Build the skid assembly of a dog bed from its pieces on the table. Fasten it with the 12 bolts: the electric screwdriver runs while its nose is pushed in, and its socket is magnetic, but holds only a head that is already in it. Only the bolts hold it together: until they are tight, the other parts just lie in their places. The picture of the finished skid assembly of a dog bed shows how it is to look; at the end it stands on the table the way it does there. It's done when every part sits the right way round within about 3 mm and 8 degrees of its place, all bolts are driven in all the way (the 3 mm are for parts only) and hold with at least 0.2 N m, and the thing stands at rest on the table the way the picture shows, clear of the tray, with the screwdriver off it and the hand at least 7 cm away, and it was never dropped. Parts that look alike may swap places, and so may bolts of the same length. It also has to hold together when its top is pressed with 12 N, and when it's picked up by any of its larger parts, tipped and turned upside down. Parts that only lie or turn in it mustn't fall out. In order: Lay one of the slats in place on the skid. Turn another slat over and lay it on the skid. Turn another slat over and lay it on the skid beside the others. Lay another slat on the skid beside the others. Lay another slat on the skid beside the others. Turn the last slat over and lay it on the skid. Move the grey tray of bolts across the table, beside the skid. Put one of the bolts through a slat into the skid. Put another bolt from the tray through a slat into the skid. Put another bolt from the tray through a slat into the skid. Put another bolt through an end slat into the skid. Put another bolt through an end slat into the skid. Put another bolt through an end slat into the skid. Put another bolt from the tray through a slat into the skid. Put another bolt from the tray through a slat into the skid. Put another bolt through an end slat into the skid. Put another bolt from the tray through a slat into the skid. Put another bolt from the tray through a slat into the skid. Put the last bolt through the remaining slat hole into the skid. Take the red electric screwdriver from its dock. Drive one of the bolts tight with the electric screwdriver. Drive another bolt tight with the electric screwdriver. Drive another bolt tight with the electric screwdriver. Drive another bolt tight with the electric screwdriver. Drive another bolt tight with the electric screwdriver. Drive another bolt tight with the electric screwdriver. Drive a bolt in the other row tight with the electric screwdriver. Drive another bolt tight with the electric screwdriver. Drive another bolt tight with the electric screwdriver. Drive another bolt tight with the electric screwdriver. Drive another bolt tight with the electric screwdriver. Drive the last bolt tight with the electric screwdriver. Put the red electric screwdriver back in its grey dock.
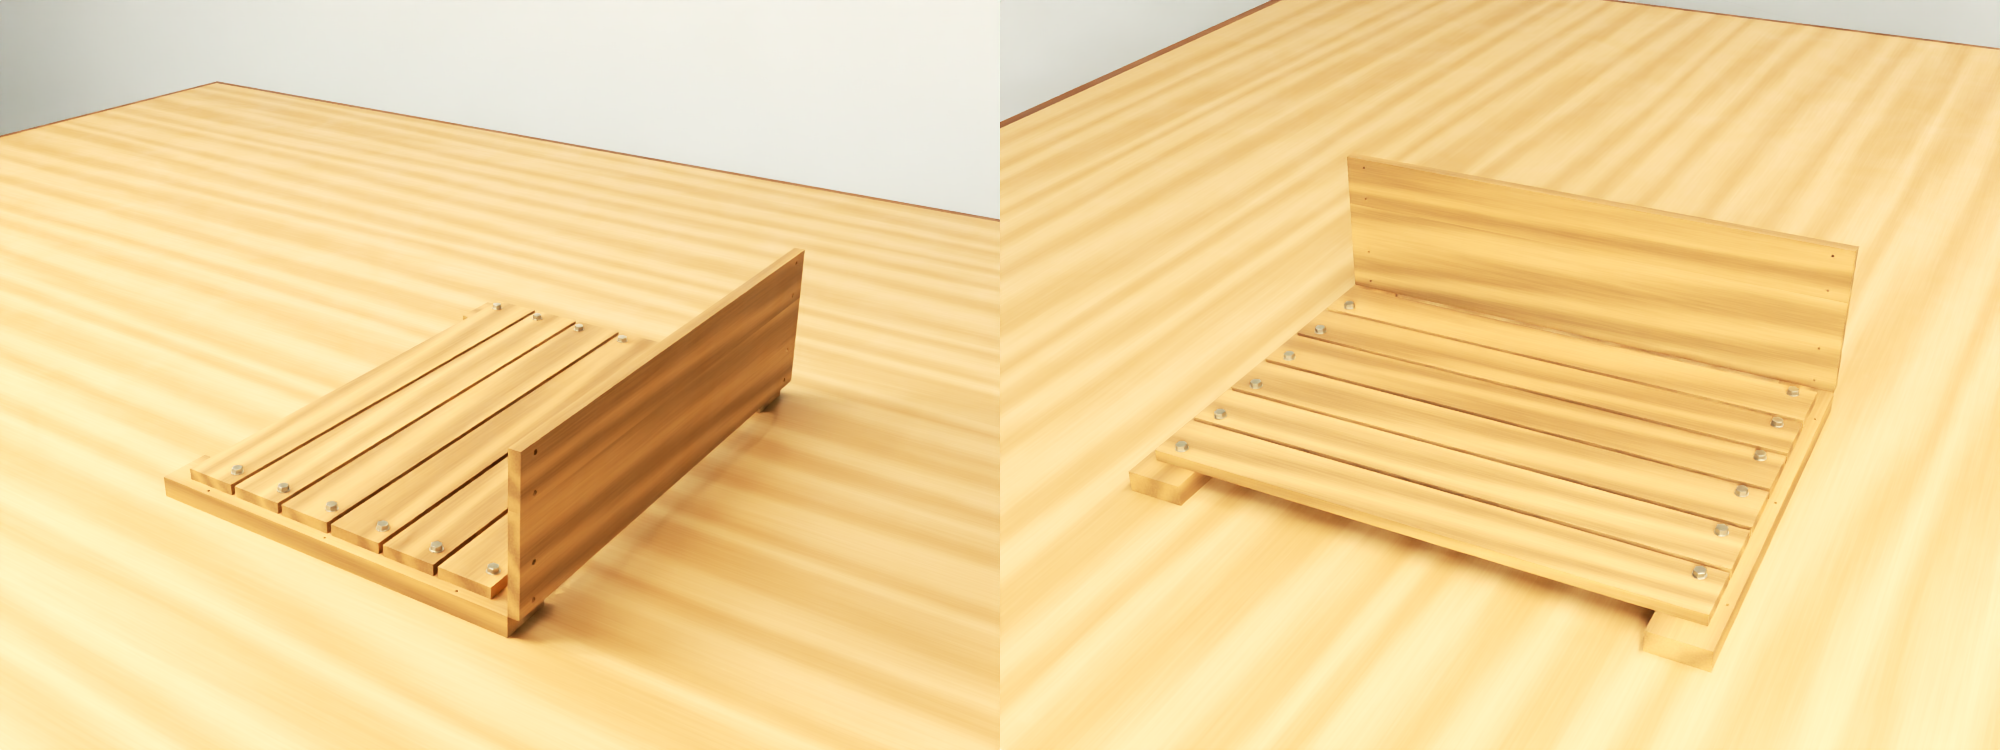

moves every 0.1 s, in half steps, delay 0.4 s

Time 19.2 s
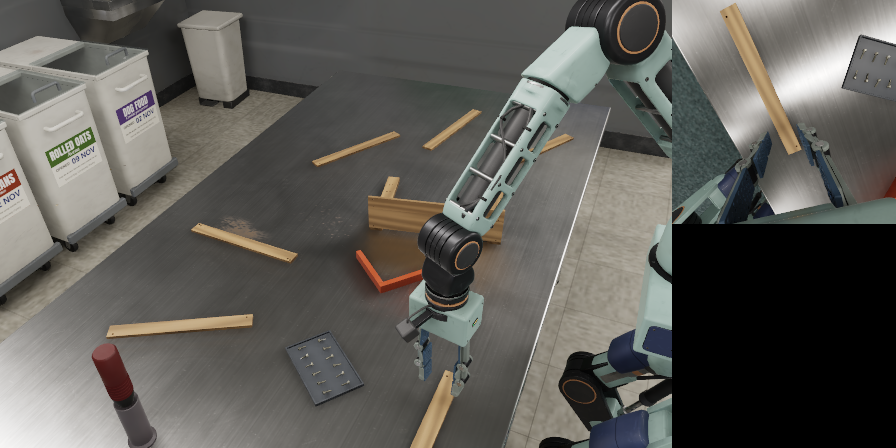C536 R531696404500600501416500554047e585567440

R498516499
hold
hold
hold
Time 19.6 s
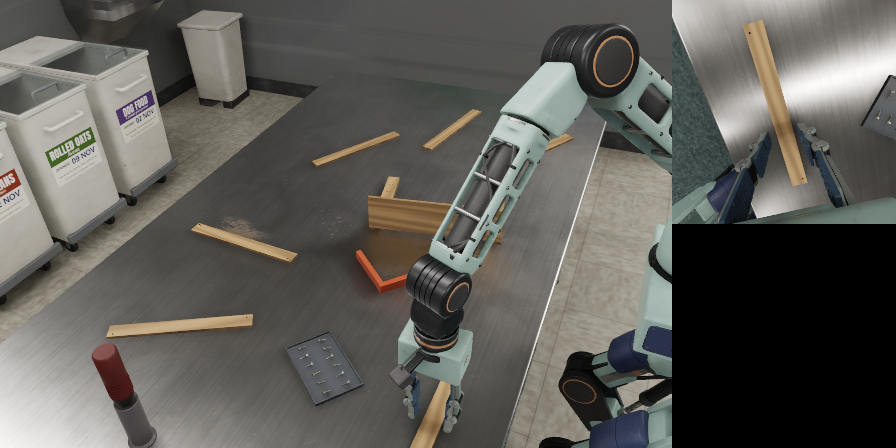C536 R527703395500600501411499546047e579574435

hold
hold
hold
hold
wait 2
